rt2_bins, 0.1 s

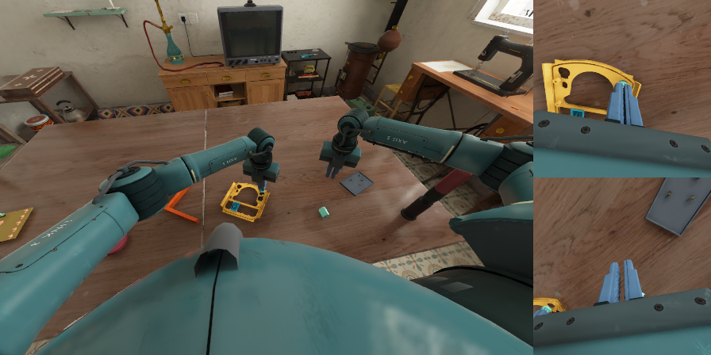R 459 -318 89, 0 0 -100, -51 -86 0, 8. L 484 -73 46, 1 0 -100, -51 -86 0, 1. Base. Camera 104 -15 568, 62 -12 -77, -20 -98 0

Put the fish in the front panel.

0 128 128 128 128 128 128 234 128 128 128 128 128 128 255 128 128 128
